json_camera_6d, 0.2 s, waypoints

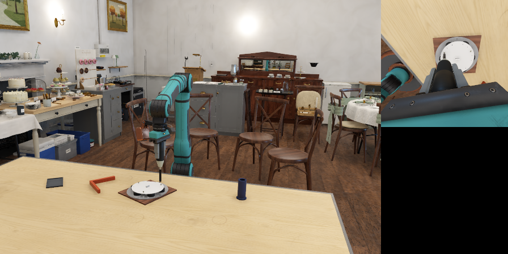R -146 132 1573, -1 97 23, -50 19 -84, 38. Base. Camera 671, 2 -97 -23
{"arm": {"position": [-0.146, 0.132, 1.573], "rotation": [0.866, 0.125, -0.483, -0.499, 0.195, -0.844], "gripper": 0.038}, "base": [0.000, 0.000, 0.000]}

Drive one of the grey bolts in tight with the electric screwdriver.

{"arm": {"position": [-0.142, 0.139, 1.572], "rotation": [0.866, 0.126, -0.483, -0.499, 0.195, -0.844], "gripper": 0.028}, "base": [0.000, 0.000, 0.000]}
